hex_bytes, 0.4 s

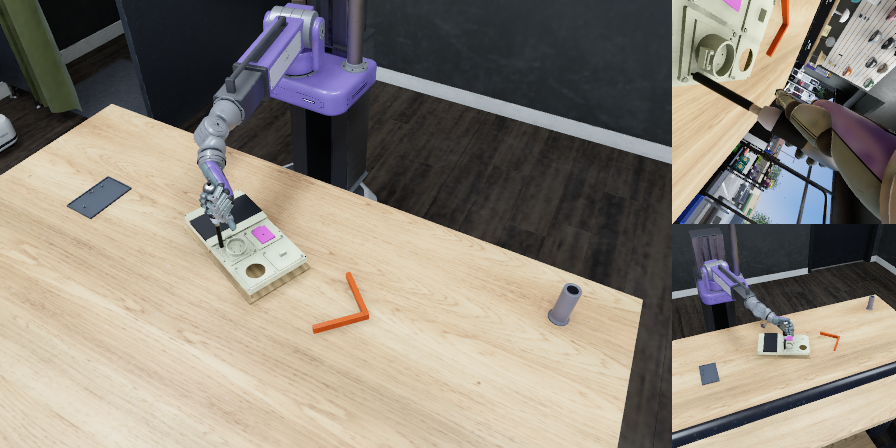R -290 833 836, -49 29 -82, 87 6 -49, 0, tips 65 95 79, 21 44 87, 5 36 82, -11 35 78, -27 40 74. Base. Camera 1021, 1 71 71, 100 -1 0

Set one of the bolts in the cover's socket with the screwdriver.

7C77F07F4800800800FFF800800800800800800800800800800800800800800800800800800
